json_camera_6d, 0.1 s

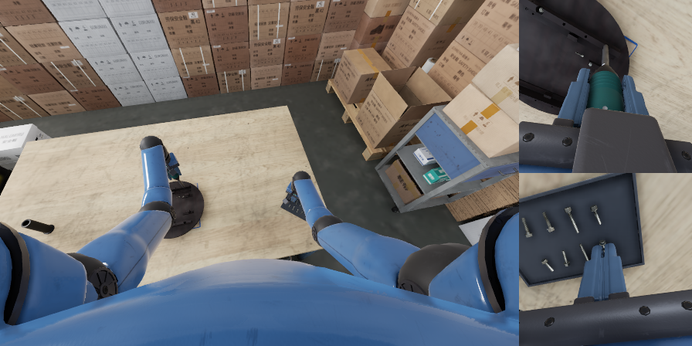R 183 136 1050, 1 48 87, -84 -48 27, 2. L -406 7 941, 0 49 87, 85 -45 25, 36. Base. Camera 993, 0 -50 -87
{"right": {"position": [0.183, 0.136, 1.050], "rotation": [-0.548, 0.734, -0.402, -0.837, -0.476, 0.271], "gripper": 0.002}, "left": {"position": [-0.406, 0.007, 0.941], "rotation": [-0.520, -0.742, 0.423, 0.854, -0.455, 0.253], "gripper": 0.036}, "base": [0.000, 0.000, 0.000]}

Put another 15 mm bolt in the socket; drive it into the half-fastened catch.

{"right": {"position": [0.183, 0.136, 1.051], "rotation": [-0.548, 0.734, -0.401, -0.836, -0.476, 0.271], "gripper": 0.000}, "left": {"position": [-0.406, 0.008, 0.943], "rotation": [-0.520, -0.741, 0.425, 0.854, -0.453, 0.254], "gripper": 0.027}, "base": [0.000, 0.000, 0.000]}
